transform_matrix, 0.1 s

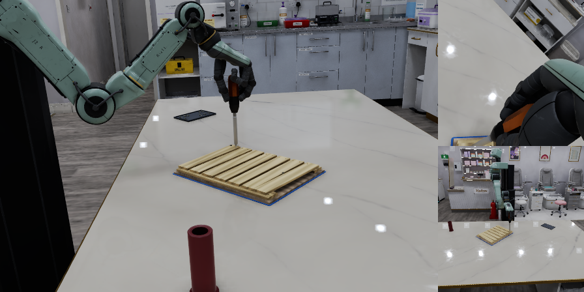R 233 588 181, 1 -2 -100, 27 96 -2, 19, tips 18 36 148, 29 73 149, 7 76 149, -14 51 67. Base. Camera 1287 -96 445, -82 48 -32, 52 85 -5
matrix: -0.964 0.265 0.005 0.233 0.265 0.964 -0.021 0.588 -0.011 -0.019 -1.000 0.181; gripper: 0.019; thumb: 0.018 0.036 0.148; index: 0.029 0.073 0.149; middle: 0.007 0.076 0.149; ring: -0.014 0.051 0.067
base: 0.000 0.000 0.000

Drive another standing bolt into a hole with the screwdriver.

matrix: -0.964 0.265 0.005 0.235 0.265 0.964 -0.022 0.588 -0.010 -0.020 -1.000 0.180; gripper: 0.004; thumb: 0.022 0.075 0.132; index: 0.027 0.057 0.143; middle: 0.007 0.055 0.138
